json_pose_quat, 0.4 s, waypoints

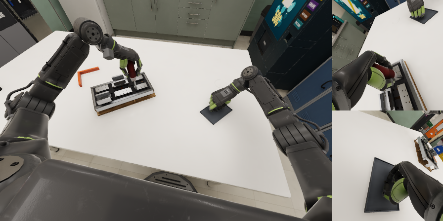R 516 -164 1, -2 4 -100, -50 87 4, 4, tips 18 33 106, 18 61 108, 6 44 74, -10 40 66, -21 39 60. L 516 258 172, 0 5 -100, -70 72 3, 25, tips 16 -22 124, 25 -61 126, 7 -63 125, -10 -44 56, -22 -42 51. Base. Head 12 56. Camera 91 15 553, 55 12 -83, 21 -98 0
{"right": {"position": [0.516, -0.164, 0.001], "rotation": [0.003, 0.258, -0.966, -0.020], "gripper": 0.004, "thumb": [0.018, 0.033, 0.106], "index": [0.018, 0.061, 0.108], "middle": [0.006, 0.044, 0.074], "ring": [-0.010, 0.040, 0.066], "little": [-0.021, 0.039, 0.060]}, "left": {"position": [0.516, 0.258, 0.172], "rotation": [0.010, -0.376, 0.926, 0.020], "gripper": 0.025, "thumb": [0.016, -0.022, 0.124], "index": [0.025, -0.061, 0.126], "middle": [0.007, -0.063, 0.125], "ring": [-0.010, -0.044, 0.056], "little": [-0.022, -0.042, 0.051]}, "base": [0.000, 0.000, 0.000], "head": [0.207, 0.971]}

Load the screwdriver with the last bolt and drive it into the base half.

{"right": {"position": [0.516, -0.164, -0.004], "gripper": 0.003, "thumb": [0.017, 0.035, 0.106], "index": [0.018, 0.059, 0.107]}, "left": {"position": [0.515, 0.259, 0.165], "rotation": [0.008, -0.376, 0.926, 0.023], "gripper": 0.010, "thumb": [0.013, -0.051, 0.115], "index": [0.022, -0.049, 0.122], "middle": [0.006, -0.051, 0.120], "ring": [-0.010, -0.043, 0.055], "little": [-0.021, -0.041, 0.051]}}
